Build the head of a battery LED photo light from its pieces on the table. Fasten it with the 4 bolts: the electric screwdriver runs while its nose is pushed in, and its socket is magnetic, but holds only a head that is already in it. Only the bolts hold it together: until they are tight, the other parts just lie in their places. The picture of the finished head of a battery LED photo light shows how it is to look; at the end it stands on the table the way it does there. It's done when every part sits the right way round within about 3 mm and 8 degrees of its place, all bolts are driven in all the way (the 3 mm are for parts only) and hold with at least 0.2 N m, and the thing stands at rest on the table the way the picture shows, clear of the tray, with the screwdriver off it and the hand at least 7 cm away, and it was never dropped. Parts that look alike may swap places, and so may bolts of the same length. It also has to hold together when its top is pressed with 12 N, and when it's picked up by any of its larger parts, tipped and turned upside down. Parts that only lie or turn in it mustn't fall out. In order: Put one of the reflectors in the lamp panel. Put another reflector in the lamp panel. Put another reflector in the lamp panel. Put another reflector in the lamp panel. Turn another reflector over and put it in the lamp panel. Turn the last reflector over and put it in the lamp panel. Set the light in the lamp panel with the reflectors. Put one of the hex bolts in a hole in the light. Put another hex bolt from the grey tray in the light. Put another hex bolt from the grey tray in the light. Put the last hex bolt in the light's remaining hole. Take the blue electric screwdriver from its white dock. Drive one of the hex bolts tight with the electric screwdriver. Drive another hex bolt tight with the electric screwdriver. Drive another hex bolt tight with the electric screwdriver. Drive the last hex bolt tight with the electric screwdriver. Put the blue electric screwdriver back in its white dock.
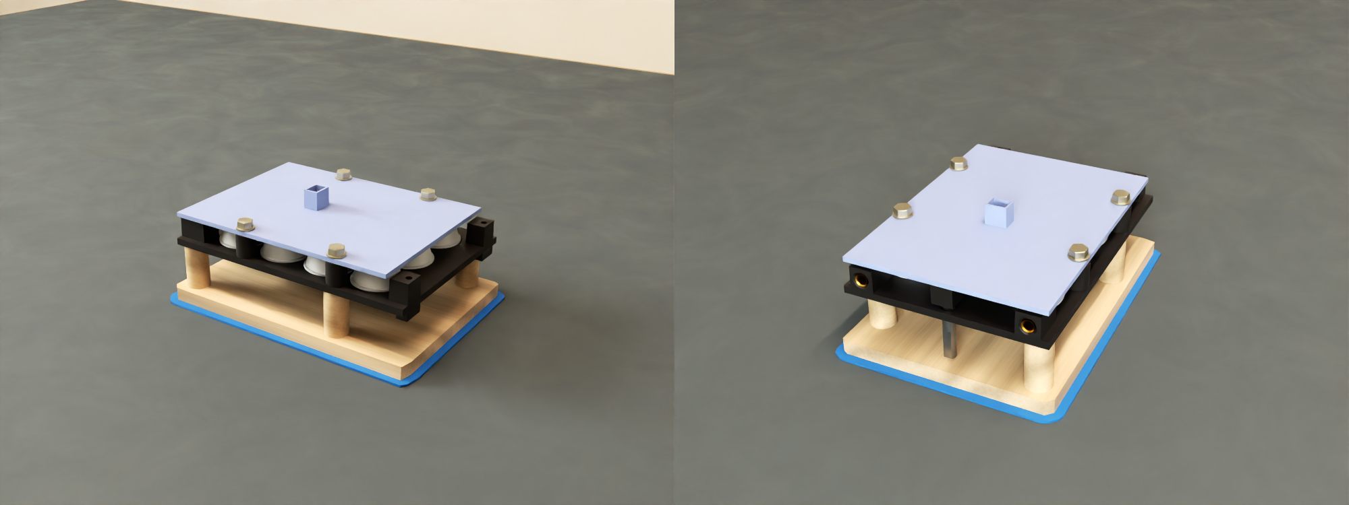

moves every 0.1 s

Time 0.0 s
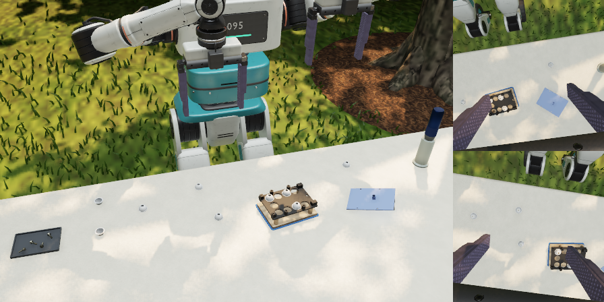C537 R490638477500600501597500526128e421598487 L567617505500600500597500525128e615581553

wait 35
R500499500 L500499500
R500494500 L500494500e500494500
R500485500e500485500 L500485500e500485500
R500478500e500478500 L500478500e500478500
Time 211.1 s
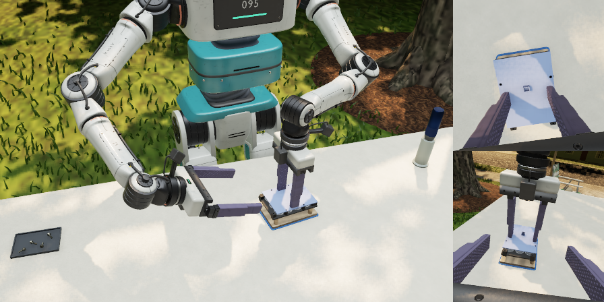C537 R510673442584535540543500410128e413624473 L539695459500600500537500407061e589631515

L501502502
L501502501
L501502499
L502502498
hold
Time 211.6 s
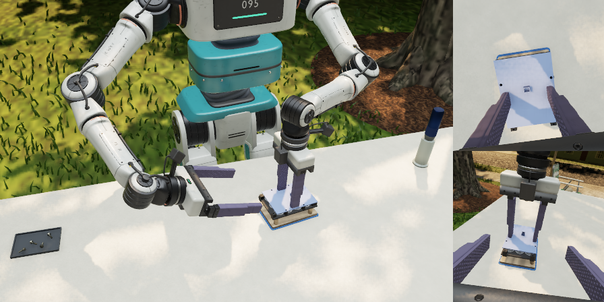C537 R510673442584535540543500410128e413624473 L540696459500600500537500407062e589631516

L501503498
hold
L500502499
L499502500
L498502500
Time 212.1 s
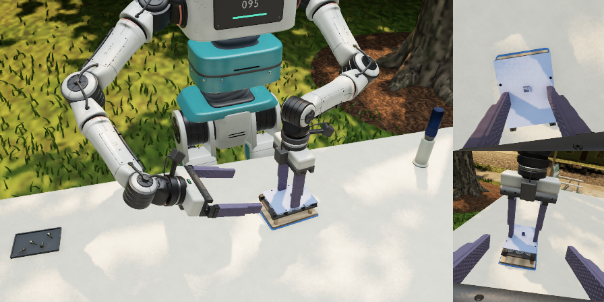C537 R510673442584535540543500410128e413624473 L540695459500600500537500407062e589631515

L497502501
hold
L497502501
L497503500
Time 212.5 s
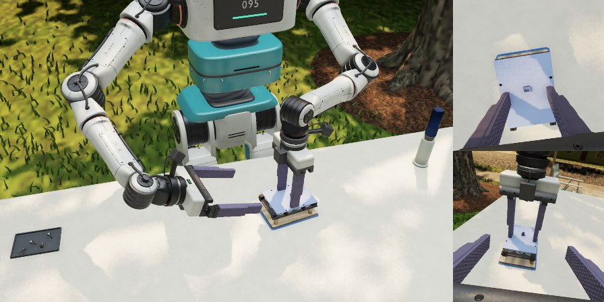C537 R510673442584535540543500410128e413624473 L539695459500600500537500407061e589631515

L498503499
L498502498
hold
L499502498
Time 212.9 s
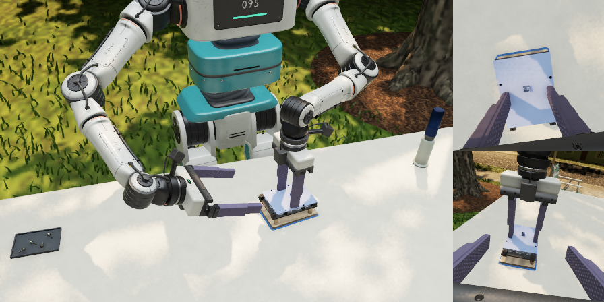C537 R510673442584535540543500410128e413624473 L539695459500600500537500407062e588631515

hold
L499502499
hold
L499502500
L500502500
L500501500496499499500
L500501500494499498500
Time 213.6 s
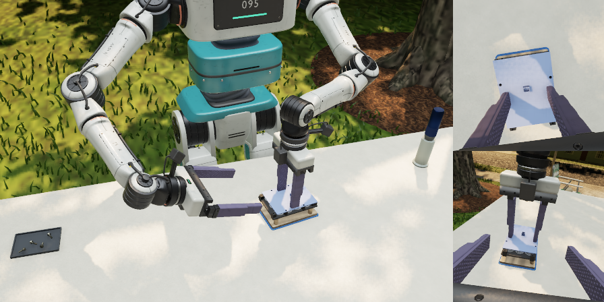C537 R510673442584535540543500410128e413624473 L539695459501600498538498407062e589631516

L500502500496500498500
hold
hold
hold
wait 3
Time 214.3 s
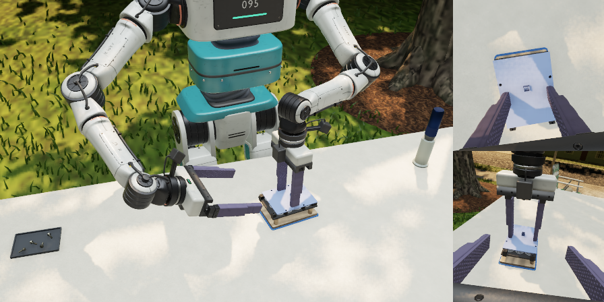C537 R510673442584535540543500410128e413624473 L539695459502600495538495407061e590632516

hold
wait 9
L500504500502500501500
L500504500504500502500
L500503500506500502500
